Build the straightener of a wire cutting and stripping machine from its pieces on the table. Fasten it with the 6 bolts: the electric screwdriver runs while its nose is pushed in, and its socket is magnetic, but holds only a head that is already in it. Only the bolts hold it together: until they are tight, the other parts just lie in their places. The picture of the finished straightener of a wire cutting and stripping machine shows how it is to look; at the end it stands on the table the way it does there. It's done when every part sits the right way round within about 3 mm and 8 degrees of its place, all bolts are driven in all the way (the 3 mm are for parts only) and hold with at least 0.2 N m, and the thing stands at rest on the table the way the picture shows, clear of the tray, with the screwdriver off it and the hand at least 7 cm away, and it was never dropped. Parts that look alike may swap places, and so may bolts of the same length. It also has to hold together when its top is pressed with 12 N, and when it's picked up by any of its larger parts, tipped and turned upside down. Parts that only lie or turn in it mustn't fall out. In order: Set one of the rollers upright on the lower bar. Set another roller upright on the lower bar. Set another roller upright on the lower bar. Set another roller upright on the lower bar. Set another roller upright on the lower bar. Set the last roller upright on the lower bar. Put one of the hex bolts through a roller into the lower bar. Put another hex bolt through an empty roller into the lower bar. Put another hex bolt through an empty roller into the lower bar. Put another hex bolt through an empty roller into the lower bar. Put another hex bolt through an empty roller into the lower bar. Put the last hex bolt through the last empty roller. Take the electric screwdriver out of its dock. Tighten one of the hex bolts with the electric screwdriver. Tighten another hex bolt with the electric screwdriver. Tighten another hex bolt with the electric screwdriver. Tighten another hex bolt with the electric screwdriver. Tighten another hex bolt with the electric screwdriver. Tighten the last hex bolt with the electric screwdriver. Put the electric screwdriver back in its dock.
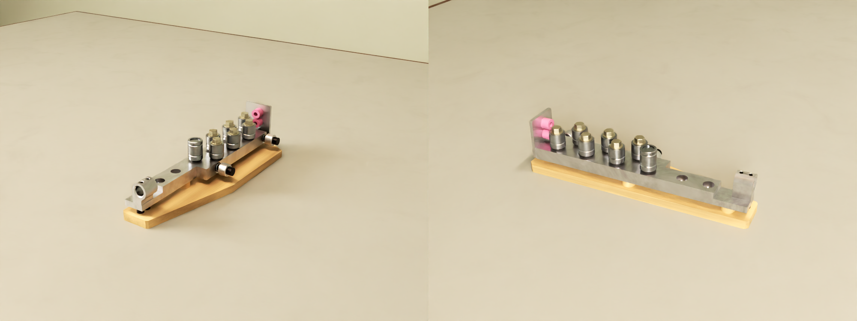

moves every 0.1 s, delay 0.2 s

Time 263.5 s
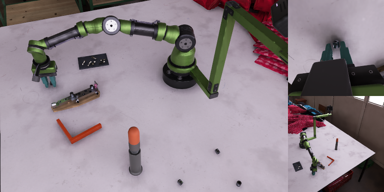C545 R391713489499599513599500510021e466642499

R500500500500500500497
R500500500500500500497
R500500500500500500497
R500500500500500500497
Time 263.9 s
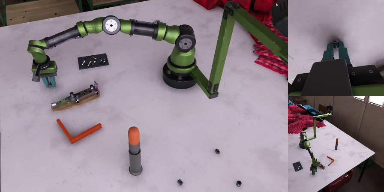C545 R391713489499599513599500510015e466641499

hold
R500500500500500500497
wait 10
R500498500
R500495500
R500491500
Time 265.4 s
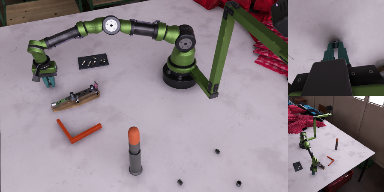C545 R391713489499599513599500510014e466642499

R500486500
R503484498496499500500
R507485495491499499500
R513486492485499498500
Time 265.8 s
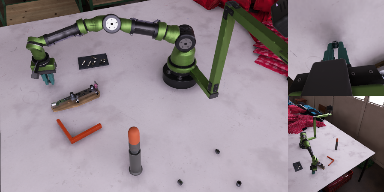C545 R391708489499599512599500510014e467640499

R519486487478499496500
R524486484473498496500e511484544
R526486482470498496500
R527487482469498495500
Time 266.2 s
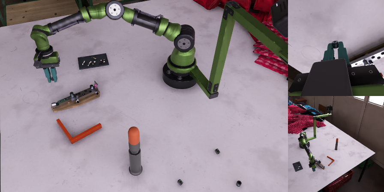C545 R398702485502599486599500512014e470631509

R527489483469498494500
R527491483468497494500
R526491484468497494500
R526492485468498493500
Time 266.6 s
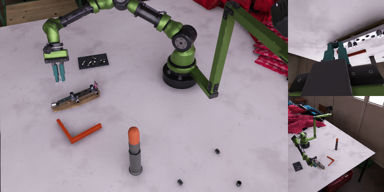C545 R409697477509582444599500515014e476629528

R526494487469498493500e507530529
R524496489470498494500e505527521
R522499489472498494500e502526513
R518502491477498494500e500523507
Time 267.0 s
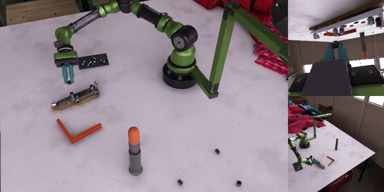C545 R420693471516547413598500519014e480639543

R513505495482499496500e498519503
R509509497489499498500
R505514498495499498500e495508495
R502514499
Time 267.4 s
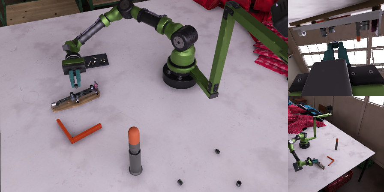C545 R427695467520516403598501520014e481649547

R500510500e496499494
hold
R499502500
hold
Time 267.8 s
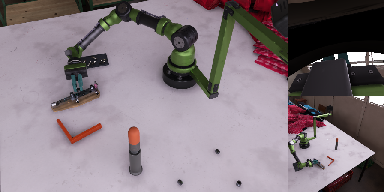C545 R428700467521513403598500521014e479651545

hold
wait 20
R501501500
R501503500501500501500e499496497
R500504500
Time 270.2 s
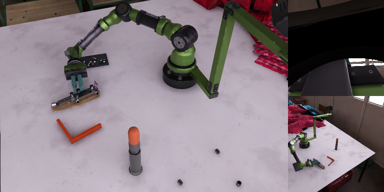C545 R428700467521513403598500521014e478651544

R500505500e497496495
R500505500
R499503500501500500500e498497495
R499502500501500500504
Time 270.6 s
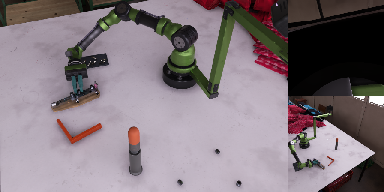C545 R428702467521514403598501521014e478650543

hold
hold
hold
hold
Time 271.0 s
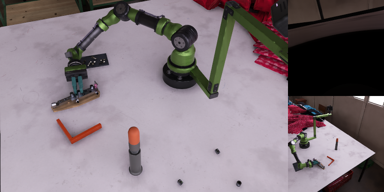C545 R428702467521515403598500521014e477649542

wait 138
R500498500e500496498
R500496502
R499491505e500488497
R499485508
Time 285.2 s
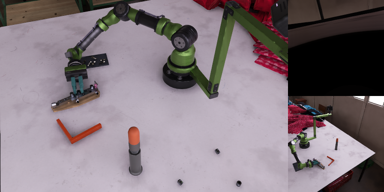C545 R428702467521515403598500521018e477649541

R500481506500499500500
R502481504501497500500
R509484495503493501500
R516489485506488502500
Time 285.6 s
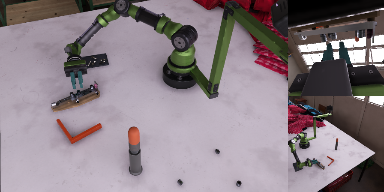C545 R428695470522516404598500522018e478642541

R525493476509482504500
R532495470510478505500
R537496468511476506500
R539497468511474508506
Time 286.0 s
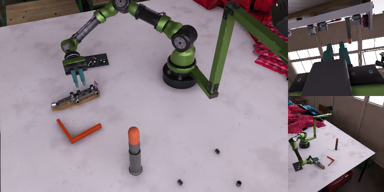C545 R436691462540527413591501542018e476634532

R539497470510473509500
R539497472510473510500
R539498475509473511500
R539499476507473512500
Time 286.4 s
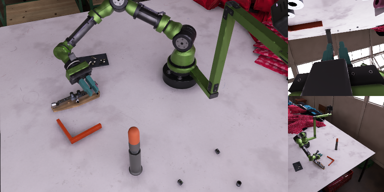C545 R451690449563543435571501570019e474627520

R538501477506473513500
R536502478505473513500e508486467
R535501479503473514500
R535500479502473514500
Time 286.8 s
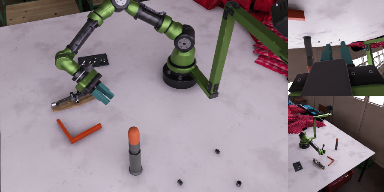C545 R467689438573562470537501593024e476619503

R535501479501473514500
R533502479499474514500
R532502478497474514500
R531502476496473513500e515493473
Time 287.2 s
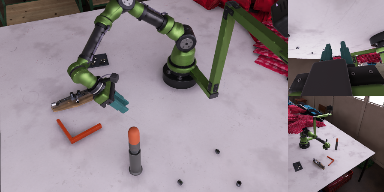C545 R483690429564577502496500600024e481613489

R530502475495473513500
R531503474494473513500
R531503472492473512500
R532503470491473510500
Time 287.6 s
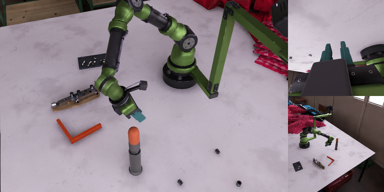C545 R498691417538590521452500588024e490608474

R533503469489474509500
R534504470488474509500e516500481
R535504469488474508500
R536505468488474506500
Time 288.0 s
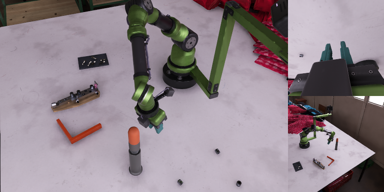C545 R510692405518596519424501565024e496607466

R538504468488475504500
R539503469487476503500
R540504470487477502500
R541505472488477501500e511509483
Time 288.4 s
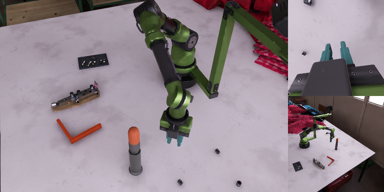C545 R528695389502600503404501527024e505609455

R542505473488478500500
R543505474488479499500
R543505475489479498500
R543506477489480497500
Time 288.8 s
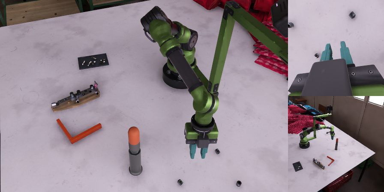C545 R544696378501599488400501497024e509612449

R542506480490481497500e508515484
R541505483491482497500
R534505486493486497500
R525506490494490497500
